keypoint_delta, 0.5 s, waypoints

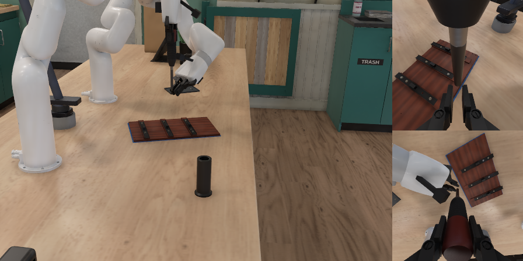R -85 263 1613, 1 100 -1, -22 0 -97, 34. L -63 471 1632, -57 58 -58, -71 1 71, 14. Camera 593, 1 37 93, 100 -2 0

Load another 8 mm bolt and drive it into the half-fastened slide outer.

R496496495492500467507501534 L524497544507506502502512513
